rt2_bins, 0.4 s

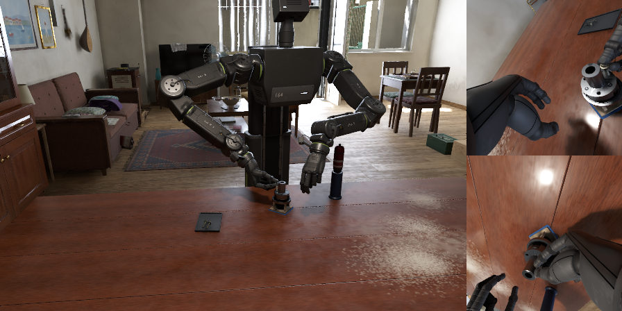R 411 -217 94, 70 71 -7, -4 -6 -100, 0, tips 13 34 105, 20 44 105, 5 46 105, -8 34 52, -18 34 47. L 498 -137 98, 0 0 -100, -64 77 0, 30, tips 12 -18 104, 20 -61 105, 5 -61 105, -8 -34 55, -18 -33 50. Base. Camera 1404 -714 582, -89 31 -33, 33 94 -1

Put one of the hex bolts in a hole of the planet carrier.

0 128 127 127 128 128 128 254 128 128 128 128 128 128 128 128 128 128 128 128 128 128 128 128 128 128 128 128 128 158 128 128 128 128 128 128 128 128 128 128 128 128 128 128 128 128 128 128
